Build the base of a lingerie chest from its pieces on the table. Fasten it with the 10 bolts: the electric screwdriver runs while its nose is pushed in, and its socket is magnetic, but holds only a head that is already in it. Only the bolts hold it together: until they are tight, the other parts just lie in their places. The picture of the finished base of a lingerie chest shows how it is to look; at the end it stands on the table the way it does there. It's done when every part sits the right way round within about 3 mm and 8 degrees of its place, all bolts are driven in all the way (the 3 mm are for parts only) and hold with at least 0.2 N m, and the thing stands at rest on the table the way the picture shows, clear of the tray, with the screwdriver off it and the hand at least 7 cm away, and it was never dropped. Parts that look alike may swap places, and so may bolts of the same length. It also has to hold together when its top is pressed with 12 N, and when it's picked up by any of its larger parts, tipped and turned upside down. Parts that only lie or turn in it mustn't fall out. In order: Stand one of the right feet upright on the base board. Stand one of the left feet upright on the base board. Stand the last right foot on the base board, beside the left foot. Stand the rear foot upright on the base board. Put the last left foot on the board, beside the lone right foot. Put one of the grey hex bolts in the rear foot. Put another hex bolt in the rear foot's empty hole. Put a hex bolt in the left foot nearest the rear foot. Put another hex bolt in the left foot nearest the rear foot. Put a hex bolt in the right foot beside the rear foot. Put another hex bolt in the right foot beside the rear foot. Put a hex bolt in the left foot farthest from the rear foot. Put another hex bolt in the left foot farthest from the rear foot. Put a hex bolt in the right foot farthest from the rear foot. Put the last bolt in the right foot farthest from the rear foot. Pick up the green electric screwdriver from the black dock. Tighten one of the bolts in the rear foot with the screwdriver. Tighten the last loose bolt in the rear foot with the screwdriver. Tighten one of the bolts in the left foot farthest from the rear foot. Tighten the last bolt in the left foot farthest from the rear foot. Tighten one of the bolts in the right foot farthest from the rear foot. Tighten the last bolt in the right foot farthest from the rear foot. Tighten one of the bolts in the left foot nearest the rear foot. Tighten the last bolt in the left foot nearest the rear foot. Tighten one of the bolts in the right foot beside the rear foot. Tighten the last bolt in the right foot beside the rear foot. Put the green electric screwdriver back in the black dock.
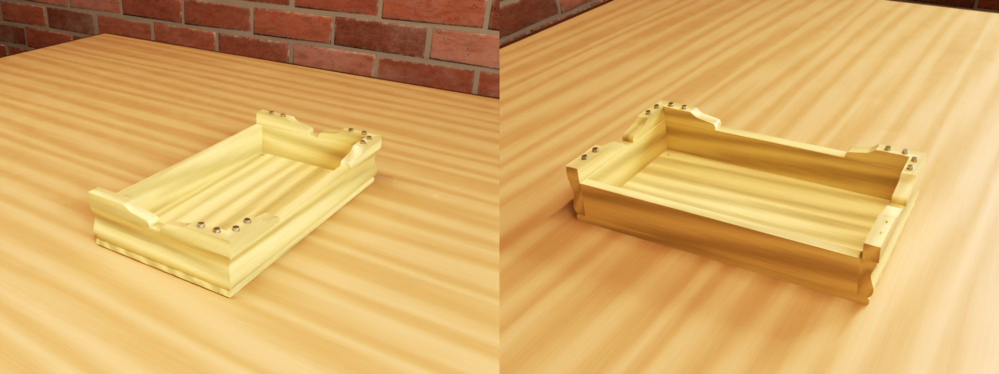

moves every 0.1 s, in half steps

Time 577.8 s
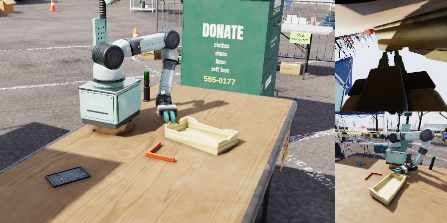C519 R507672702516510402599500516012e501585775

hold
hold
hold
R499496506
R498490512
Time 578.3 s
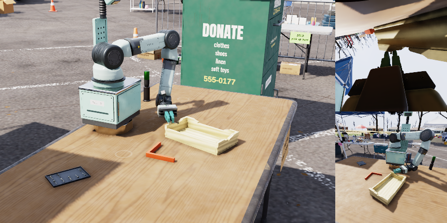C519 R507671703516511402599500516010e501585775

R498482512
R497474507500502500500
R490472487504512501500
R484472464512524502500
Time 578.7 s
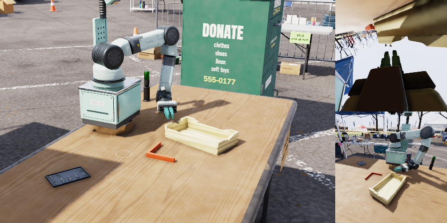C519 R505667703513512402599500513010e501579773

R476480437520538501500
R465488418526550500518
R460496413528554498500
R458502411529554493500
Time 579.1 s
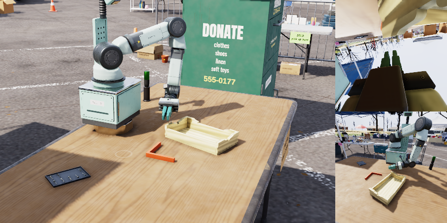C519 R498664687480530407598500479015e510565752

R454504414527552490500
R453504416526554488500
R451504420524552486500
R449504421522550485500
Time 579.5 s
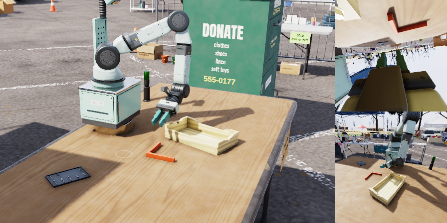C519 R488665669450550429582500442028e512555723

R448506423522550483500
R448506425519550481500
R446504427517548479500
R447504429515546478500
